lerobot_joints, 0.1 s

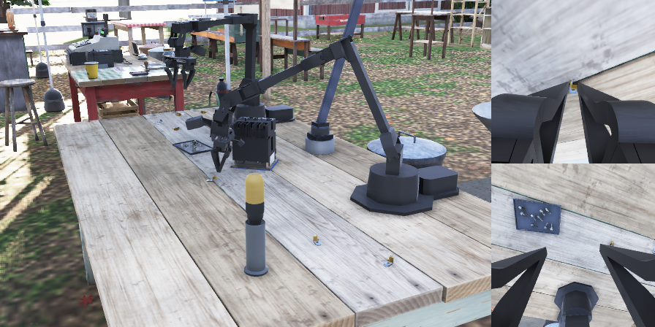R joints 20 -3 97 -1 85 0, 387 -351 210, 4 0 -100, 35 -94 1, 66. L joints 44 26 90 -4 53 -164, 423 136 41, 17 -9 -98, 49 87 0, 11. Camera 897 1484 525, -36 -88 -31, -92 39 -2
{"right_j1.pos": 20.3, "right_j2.pos": -3.4, "right_j3.pos": 96.8, "right_j4.pos": -0.5, "right_j5.pos": 84.7, "right_j6.pos": -0.4, "right_grip.pos": 100, "left_j1.pos": 43.8, "left_j2.pos": 25.9, "left_j3.pos": 90.0, "left_j4.pos": -3.6, "left_j5.pos": 53.4, "left_j6.pos": -163.6, "left_grip.pos": 17}

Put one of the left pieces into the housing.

{"right_j1.pos": 20.3, "right_j2.pos": -3.4, "right_j3.pos": 96.8, "right_j4.pos": -0.5, "right_j5.pos": 84.7, "right_j6.pos": -0.4, "right_grip.pos": 100, "left_j1.pos": 43.8, "left_j2.pos": 25.9, "left_j3.pos": 90.0, "left_j4.pos": -3.7, "left_j5.pos": 53.3, "left_j6.pos": -163.1, "left_grip.pos": 17}
